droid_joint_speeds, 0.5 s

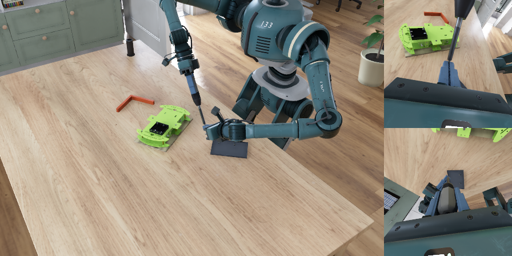R joints 112 27 -114 104 -60 45 102, 427 19 237, -1 50 -87, -62 -68 -39, 32. L joints 41 54 -62 100 -59 50 -76, 423 107 105, 1 -88 -48, -100 -2 1, 2. Torso joints 386. Base. Camera 1107 1067 1017, -43 -67 -61, -84 54 0

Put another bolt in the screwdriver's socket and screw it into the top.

[0.00, 0.00, 0.00, 0.00, 0.00, 0.00, 0.00, 1.00, 0.26, 0.02, -0.19, 0.14, -0.40, 0.04, 0.48, 1.00, 0.000, 0.000, 0.000, 0.000]
